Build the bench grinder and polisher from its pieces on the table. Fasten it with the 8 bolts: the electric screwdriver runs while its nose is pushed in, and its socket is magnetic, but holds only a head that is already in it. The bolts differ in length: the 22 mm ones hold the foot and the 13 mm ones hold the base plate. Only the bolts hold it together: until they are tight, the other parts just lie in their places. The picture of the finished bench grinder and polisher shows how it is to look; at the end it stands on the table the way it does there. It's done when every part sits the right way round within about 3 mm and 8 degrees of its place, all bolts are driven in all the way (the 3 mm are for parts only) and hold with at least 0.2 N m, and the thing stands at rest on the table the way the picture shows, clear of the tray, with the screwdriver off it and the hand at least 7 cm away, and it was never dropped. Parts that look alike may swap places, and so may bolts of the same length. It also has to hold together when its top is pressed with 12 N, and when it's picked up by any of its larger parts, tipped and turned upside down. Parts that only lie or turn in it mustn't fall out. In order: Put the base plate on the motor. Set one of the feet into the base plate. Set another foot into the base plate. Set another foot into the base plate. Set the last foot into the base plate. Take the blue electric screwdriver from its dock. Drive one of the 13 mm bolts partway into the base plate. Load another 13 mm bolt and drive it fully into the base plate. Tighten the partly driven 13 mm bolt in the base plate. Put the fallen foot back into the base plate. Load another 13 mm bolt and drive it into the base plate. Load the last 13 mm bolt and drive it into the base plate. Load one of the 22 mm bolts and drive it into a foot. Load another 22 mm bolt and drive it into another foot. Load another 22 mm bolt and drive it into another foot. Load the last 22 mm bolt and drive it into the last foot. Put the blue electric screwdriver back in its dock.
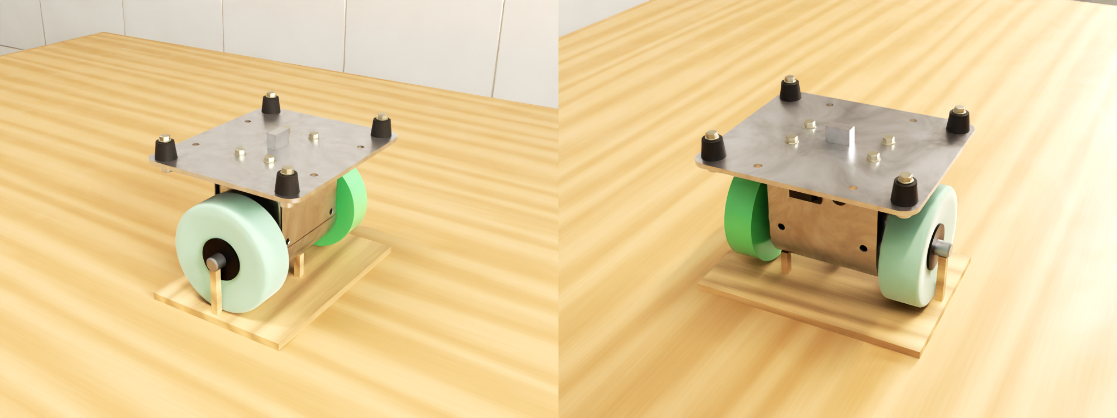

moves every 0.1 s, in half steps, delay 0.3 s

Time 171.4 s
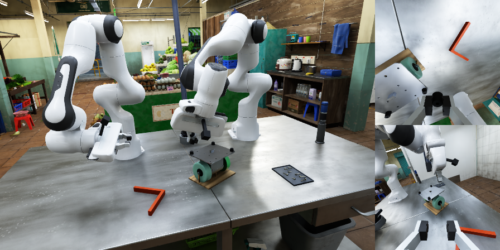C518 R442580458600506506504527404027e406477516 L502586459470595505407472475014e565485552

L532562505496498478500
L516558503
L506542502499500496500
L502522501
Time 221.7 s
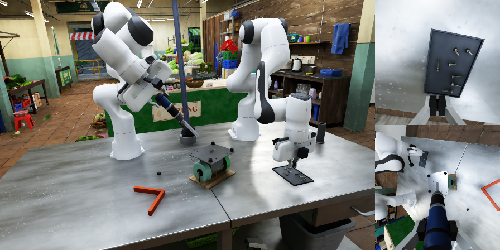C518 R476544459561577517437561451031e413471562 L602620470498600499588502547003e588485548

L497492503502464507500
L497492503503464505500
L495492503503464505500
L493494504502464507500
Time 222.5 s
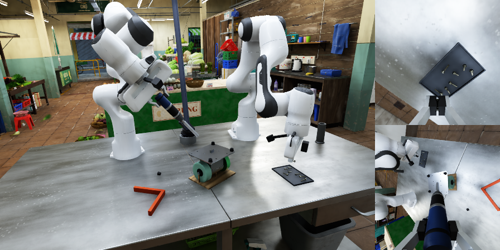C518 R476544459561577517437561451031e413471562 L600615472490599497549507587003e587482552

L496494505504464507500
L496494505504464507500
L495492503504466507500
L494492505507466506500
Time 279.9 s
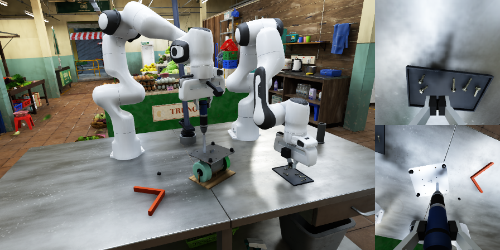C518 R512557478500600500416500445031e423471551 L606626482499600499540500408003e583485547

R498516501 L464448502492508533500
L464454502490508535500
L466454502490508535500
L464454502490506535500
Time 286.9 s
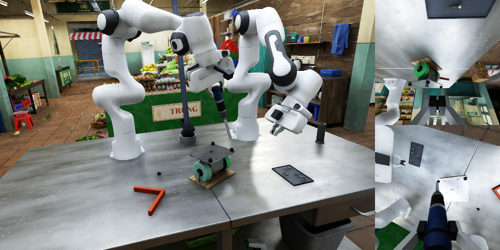C518 R528543476531595508421530447031e423471548 L584590483440579485526501403003e588472577

R559508492507502469500
R552516499507502477500
R535518502503500488500
R518516503
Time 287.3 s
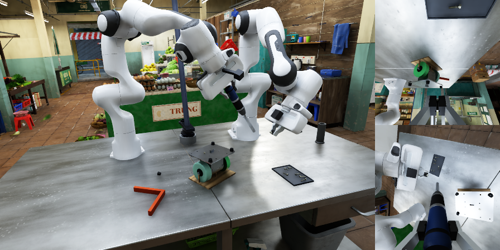C518 R541544474553583515432553449031e426472540 L584590483440579485526501403003e588472577

R508508502
R504502501501500498500
L500498500
hold
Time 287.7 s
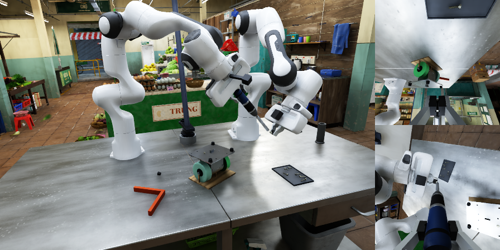C518 R549547474562577517437561451031e429474534 L584590483440579485526501403003e588472577

hold
hold
hold
hold
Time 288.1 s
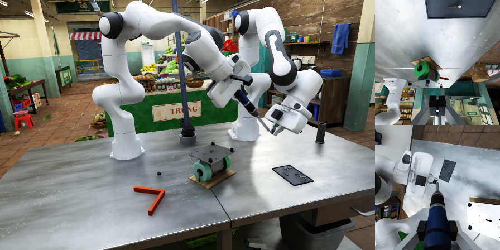C518 R549548474562577517438561451031e429474533 L584590483440579484526501403003e588472577

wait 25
L496498499
L494496498
L494494498
L496496499
L496498499
L496498499
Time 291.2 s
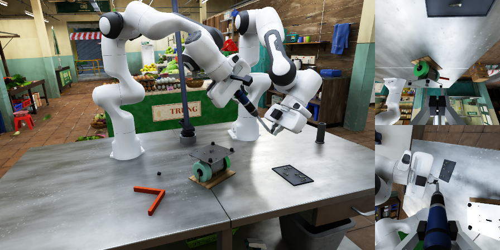C518 R549548474562577517437561451031e429474533 L583589483440579484526501403003e588472577

L498496499
L498496499
hold
L498498499
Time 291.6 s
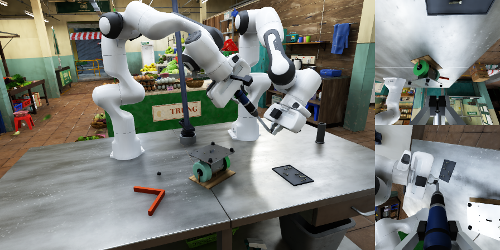C518 R549548474562577517437561451031e429474533 L582589483440579485526501403003e588472578

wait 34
L498496499
L496494499
L494492498
L494492498
L494492498
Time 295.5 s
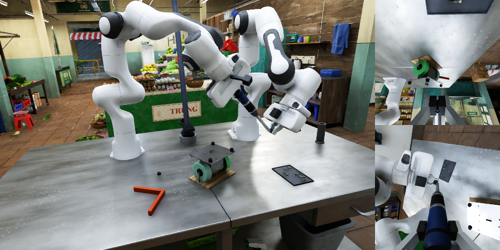C518 R549547474562577517438561451031e429474534 L582588483440579485526501403003e588472578

L492492498
hold
hold
hold
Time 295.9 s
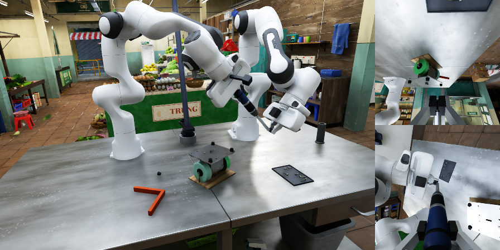C518 R549547474562577517438561451031e429474534 L581587483441579485526501403003e587472579

hold
L500498500
L504502501
L504504499
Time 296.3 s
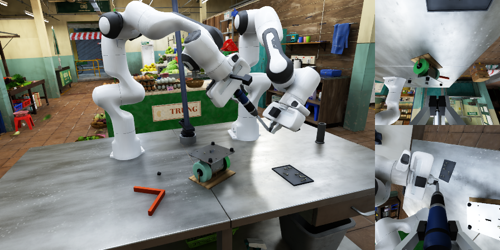C518 R549547474562577517438561451031e429474534 L581587483441579485526501403003e587472579

hold
L502500501
hold
hold
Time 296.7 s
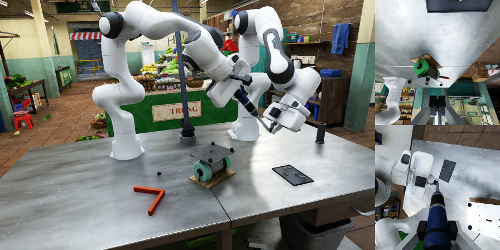C518 R549547474562577517438561451031e429474534 L582588483440579485526501403002e587472578

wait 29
L500500500500500500525
hold
hold
hold
hold
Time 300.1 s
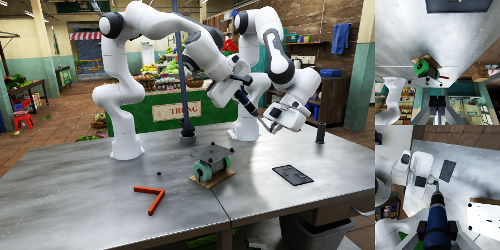C518 R549548474562576517438561451031e429474534 L582588483440579484526501403002e587472578

hold
hold
R496492499 L504496501
R488486499500500500500 L508488502
R475482501498500508500 L520474504
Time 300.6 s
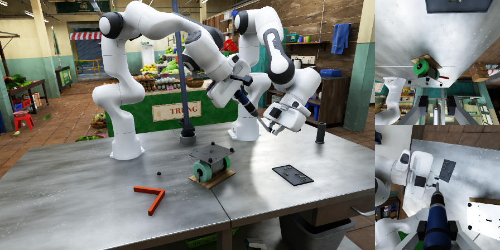C518 R549548474562577517437561451031e429474533 L582588483440579484526501403027e588472578

R465482504495500517500 L529462507
R466488511493500525500 L538450511
R468498518491500531500 L542442513
R468504522490500533500 L541446510
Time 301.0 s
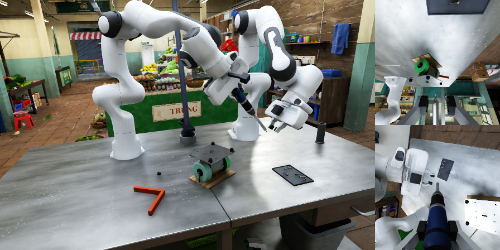C518 R546545474559580516435558451031e428473536 L585584483440579484526500403027e588471581

R467504519490500533500 L535454508
R468504518492500533500 L525468505
R469504520492500533500 L513480504
R469506520492498535500 L506492502
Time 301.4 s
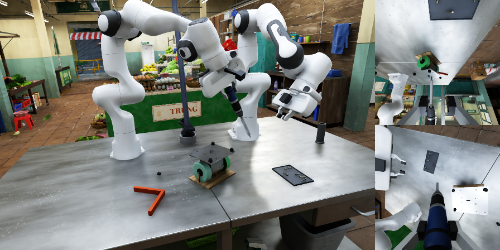C518 R538545478539592510424538448031e425472541 L593573486440579484526500403027e589470589

R469506520490498533500
R473516515491500529500
R480528513493500523500
R487532509498500514500
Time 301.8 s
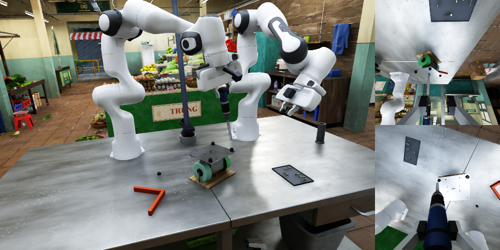C518 R532546482514599503417514446031e425472544 L596569486440579484526501403027e589470592

R494524505
R499512502
R500502500
hold
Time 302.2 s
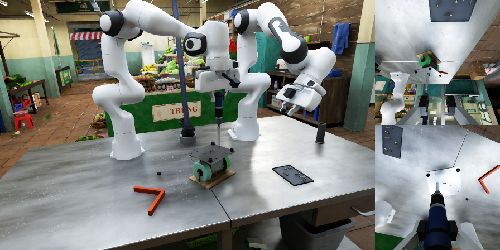C518 R528552484501600500416500446031e426472543 L596569486440579484526501403027e589470592

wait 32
R500500500
R500502500
R500506500
R500506500
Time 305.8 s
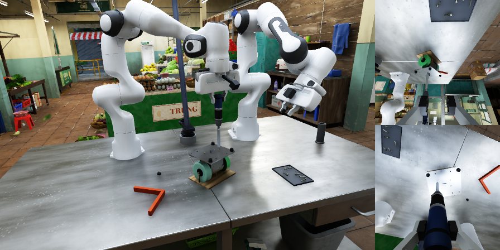C518 R528553484501600500416500446031e426472543 L596569486440579484526501403027e589470592

R500504500
R500502500
R500504500
hold
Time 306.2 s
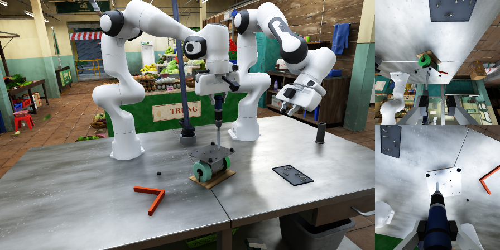C518 R528554484501600500416500446031e427472542 L596569486440579484526501403027e589470592

hold
hold
hold
hold
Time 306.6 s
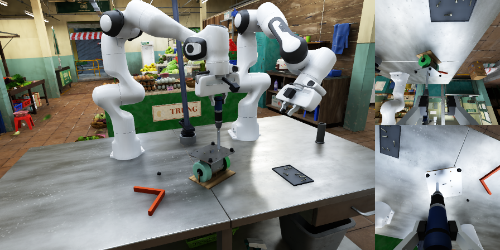C518 R528555484501600500416500446031e427472542 L596569486440579484526501403027e589470592

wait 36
R498498499
R499500498
R499502498
R500504500
R500504500
R500504500
hold
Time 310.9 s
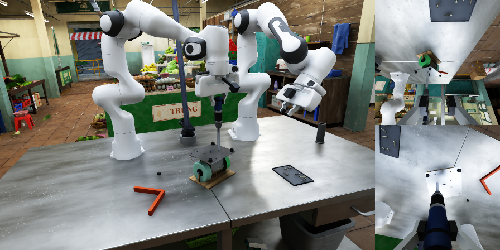C518 R527556484501600500416501446031e427472542 L596569486440579484526501403027e589470592

hold
hold
hold
R500500500499500502500
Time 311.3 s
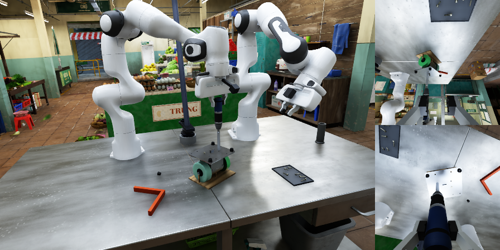C518 R527556484501600500416501446031e427472541 L596569486440579484526501403027e589470592

hold
hold
hold
hold
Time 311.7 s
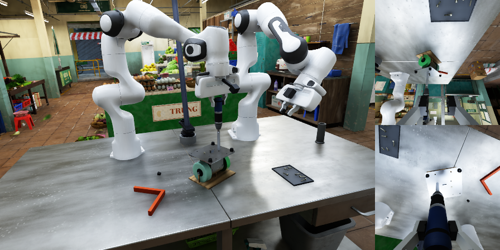C518 R528556484501600500416501446031e427472541 L596569486440579484526501403027e589470592

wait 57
R498504499
R498510499
R498516499
R498516499
R498514499
hold
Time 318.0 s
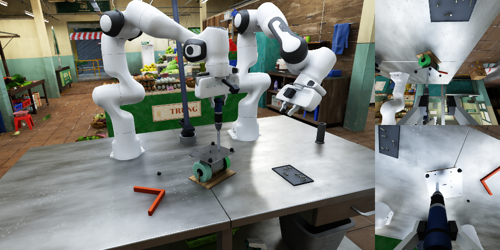C518 R528557484501600500416501446031e427472541 L596569486440579484526501403027e589470592

R498514501
hold
R498516501
hold
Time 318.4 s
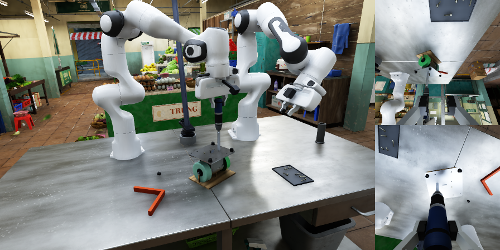C518 R528557483501600500416501445031e427472541 L596569486440579484526501403027e589470592

hold
hold
hold
R498516501
